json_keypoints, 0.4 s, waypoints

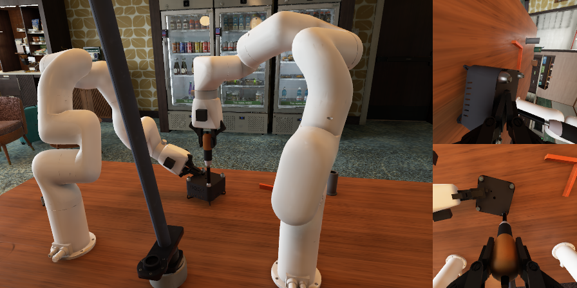R 366 -27 262, 0 0 -100, -14 -99 0, 34. L 450 51 99, -3 -89 -46, -2 -46 89, 4. Camera -569 -264 582, 92 20 -33, 21 -98 -2
{"right": {"points": [365.3, -27.0, 382.2, 369.6, -0.2, 262.2, 361.8, -53.4, 262.1]}, "left": {"points": [453.7, 157.0, 154.2, 449.3, 45.2, 109.2, 449.8, 56.2, 88.0]}}

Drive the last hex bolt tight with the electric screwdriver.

{"right": {"points": [364.1, -28.0, 374.1, 365.5, -18.6, 254.1, 362.4, -38.3, 254.2]}, "left": {"points": [451.9, 157.0, 149.9, 447.7, 44.9, 105.4, 448.1, 57.2, 82.1]}}
